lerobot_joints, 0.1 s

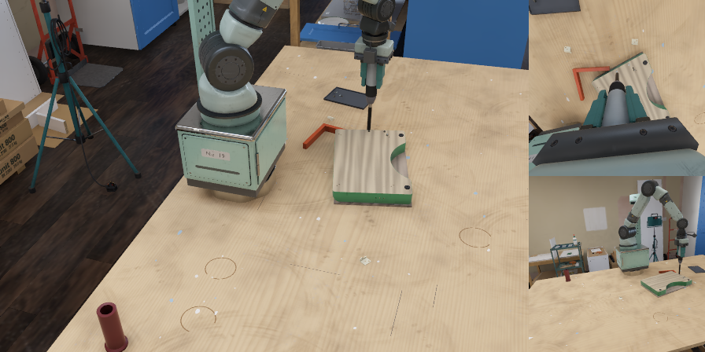R joints -34 31 15 116 -12 33 152, 298 284 967, 0 3 -100, 100 -10 0, 32. Camera 557 -1236 1749, -30 76 -58, 94 34 -5
{"j1.pos": -33.9, "j2.pos": 30.8, "j3.pos": 14.8, "j4.pos": 115.9, "j5.pos": -11.7, "j6.pos": 33.5, "j7.pos": 151.7, "grip.pos": 34}

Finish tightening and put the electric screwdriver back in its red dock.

{"j1.pos": -33.2, "j2.pos": 31.6, "j3.pos": 16.4, "j4.pos": 115.2, "j5.pos": -13.5, "j6.pos": 33.7, "j7.pos": 153.7, "grip.pos": 0}
